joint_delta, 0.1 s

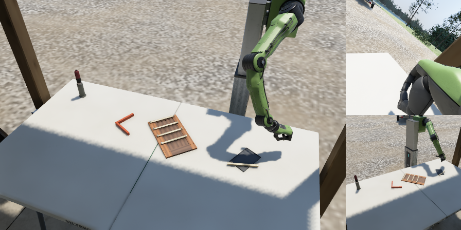R joints -54 58 71 39 40, 170 -493 74, 20 6 -98, 90 39 21, 0, tips 18 39 106, 19 52 108, 7 44 68, -10 41 61. Torso joints 836. Base. Camera -34 -1722 1197, -25 72 -65, 95 32 -1

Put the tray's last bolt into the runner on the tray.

R500500498502500500t500502499i501498498m500500501r500500500 B500500480
